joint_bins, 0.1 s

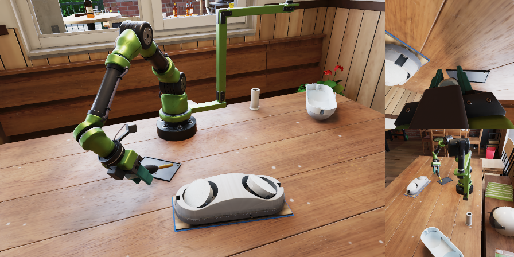R joints 35 40 -4 92 -6 89 -34, 339 -186 59, -14 49 -86, -68 -68 -27, 35. Camera 967 -203 556, -84 24 -49, 30 95 -5

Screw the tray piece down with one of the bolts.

128 128 128 127 128 129 128 0
